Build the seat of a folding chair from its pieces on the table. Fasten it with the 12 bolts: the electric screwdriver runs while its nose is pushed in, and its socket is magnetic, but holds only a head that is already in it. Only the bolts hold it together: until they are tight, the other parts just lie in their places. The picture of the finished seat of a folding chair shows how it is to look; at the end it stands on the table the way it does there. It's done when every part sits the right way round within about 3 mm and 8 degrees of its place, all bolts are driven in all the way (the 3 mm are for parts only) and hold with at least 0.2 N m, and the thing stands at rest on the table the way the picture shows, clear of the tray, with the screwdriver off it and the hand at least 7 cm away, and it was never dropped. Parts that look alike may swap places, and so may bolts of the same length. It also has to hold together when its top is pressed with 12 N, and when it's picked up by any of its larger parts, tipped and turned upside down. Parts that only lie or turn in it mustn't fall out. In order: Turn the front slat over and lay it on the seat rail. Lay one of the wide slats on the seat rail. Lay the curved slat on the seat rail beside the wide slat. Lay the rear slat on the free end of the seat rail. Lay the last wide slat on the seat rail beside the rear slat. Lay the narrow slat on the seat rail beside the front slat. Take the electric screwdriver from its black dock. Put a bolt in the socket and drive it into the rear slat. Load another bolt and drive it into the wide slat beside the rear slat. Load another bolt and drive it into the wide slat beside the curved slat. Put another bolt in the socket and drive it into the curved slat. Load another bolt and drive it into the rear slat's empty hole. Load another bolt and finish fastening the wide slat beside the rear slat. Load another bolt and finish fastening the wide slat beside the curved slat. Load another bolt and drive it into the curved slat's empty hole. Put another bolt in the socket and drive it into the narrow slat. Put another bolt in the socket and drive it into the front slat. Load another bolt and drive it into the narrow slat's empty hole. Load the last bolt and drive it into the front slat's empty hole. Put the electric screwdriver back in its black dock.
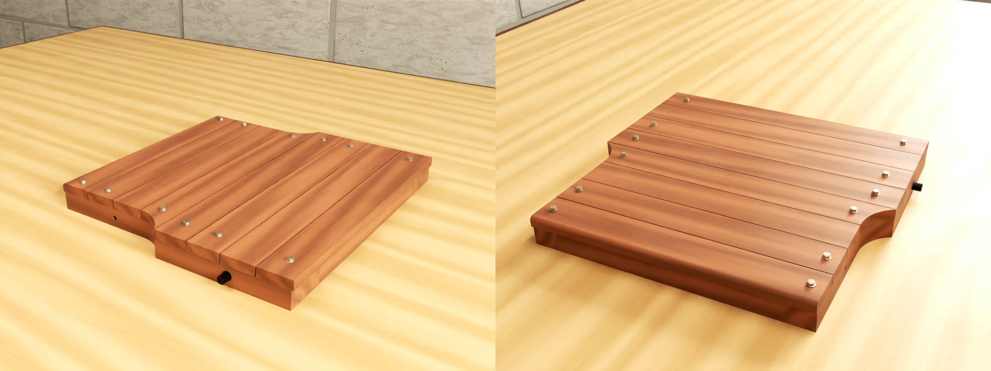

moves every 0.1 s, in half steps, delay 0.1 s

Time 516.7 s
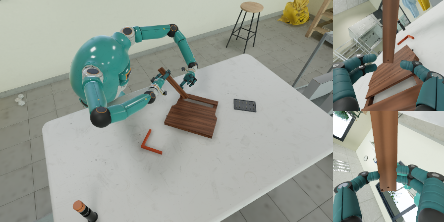C550 R495706499535506593432570522030t500475629i512522630m488522630e426679392 L529737501470500405432570521046t500532629i512469631m488469631e509692602

hold
hold
hold
hold
hold
hold
hold
hold
hold
hold
hold
hold
hold
hold
hold
hold
hold
hold
hold
hold
hold
hold
Rt500514494
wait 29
L500500498
L498500491
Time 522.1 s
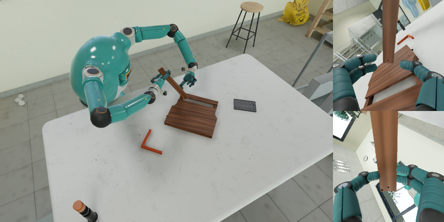C550 R495705499535506593432570521030t500475629i512522630m488522630e426679392 L529737501470500405432571521046t500532629i512469631m488469631e509692602

L494500482498502502500
L490500471
Ri500487494 L489500465498504502500
L488500461497504503500
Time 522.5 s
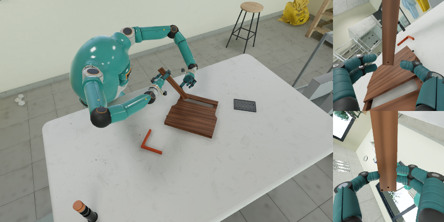C550 R495705499535506593432570521030t500475629i512522630m488522630e426679392 L528737496469498405432570521046t500532629i512469631m488469631e510694599

L488502459497502503500
L490500463498502502500
L490500469
L492500478
